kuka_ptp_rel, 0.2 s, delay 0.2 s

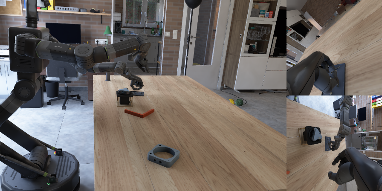R joints 86 25 -50 41 97 -86 -116, 679 -202 250, 56 18 -81, -43 90 -9, 11, tips 15 29 125, 15 66 125, 6 43 74, -10 40 66, -22 39 60. L joints 56 2 -44 57 -2 -66 50, 692 82 39, 16 8 -98, -97 -18 -17, 0, tips 18 -40 106, 19 -54 107, 7 -44 66, -10 -42 59, -21 -41 54. Torso joints 263. Base. Camera 368 -1547 536, 21 93 -31, 98 -20 5

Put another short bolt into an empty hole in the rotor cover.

R: PTP_REL {A1 0.02, A2 -0.04, A3 -0.01, A4 -0.09, A5 -0.01, A6 0.00, A7 -0.04}
R: GRIP(11.1)
L: PTP_REL {A1 -0.84, A2 1.35, A3 -2.85, A4 5.62, A5 -2.26, A6 -0.17, A7 -2.78}
